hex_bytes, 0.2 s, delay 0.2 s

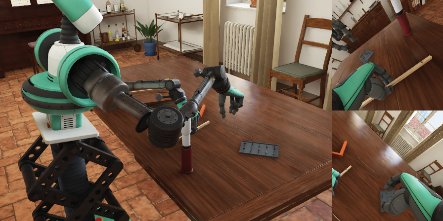R 223 553 1173, 0 100 1, 76 -1 65, 36, tips 14 21 124, 23 72 126, 6 72 126, -10 40 66, -21 39 59. L 66 685 1264, 0 100 -1, -67 0 74, 4, tips 15 -36 124, 24 -55 126, 7 -55 125, -10 -41 61, -22 -40 55. Base. Camera 706, -2 41 91, 100 4 0

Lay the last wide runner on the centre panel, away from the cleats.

800800800800800800A0D8008008008008008008008008008008008008008008007B48FF7298027FE846FFF800800800800800800800800800800800800800800800800800800
